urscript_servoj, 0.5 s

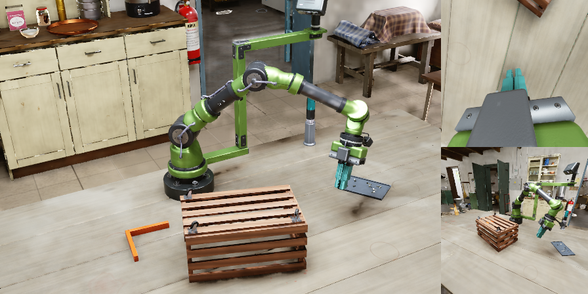R joints -49 45 2 69 -47 90 94, 372 343 112, 14 -31 -94, -90 -44 1, 6. Camera 1514 -548 981, -81 36 -46, 42 90 -4
servoj([-0.8524, 0.7814, 0.0416, 1.2038, -0.8162, 1.5755, 1.6403])
rq_move(239)

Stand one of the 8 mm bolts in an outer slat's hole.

servoj([-0.9368, 0.9517, -0.2881, 0.9510, -1.1955, 2.1695, 1.4257])
rq_move(255)
